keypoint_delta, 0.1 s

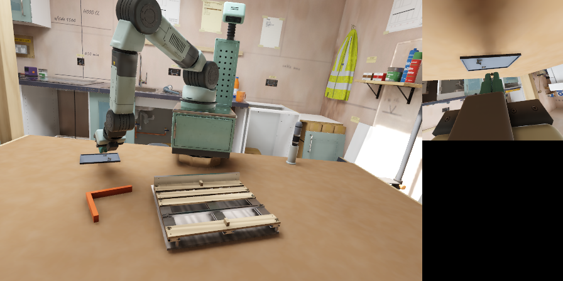R -388 338 912, -49 67 55, -75 0 -66, 6. Camera 1160, 3 27 96, 99 -11 0

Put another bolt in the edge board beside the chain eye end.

R509476455523515498529515510
